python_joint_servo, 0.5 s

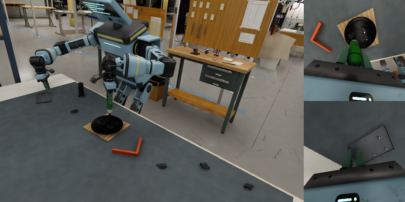R joints 85 46 -68 84 80 -90 -100, 523 -298 816, -13 12 -98, 71 70 -1, 12. L joints 111 62 -83 103 90 -94 11, 492 352 962, -1 -1 -100, -50 -87 1, 33. Torso joints 424. Base. Camera 1107 1060 1466, -73 -50 -47, -61 79 10
right.servo_j([1.483, 0.807, -1.184, 1.472, 1.393, -1.569, -1.749])
right.gripper.move(0.012)
left.servo_j([1.944, 1.078, -1.457, 1.791, 1.569, -1.638, 0.194])
left.gripper.move(0.033)
torso.move(0.424)
base.move(0.000, 0.000, 0.000)

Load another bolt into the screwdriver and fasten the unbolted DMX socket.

right.servo_j([1.484, 0.806, -1.184, 1.471, 1.393, -1.570, -1.748])
left.servo_j([1.945, 1.078, -1.457, 1.792, 1.563, -1.637, 0.190])
left.gripper.move(0.000)
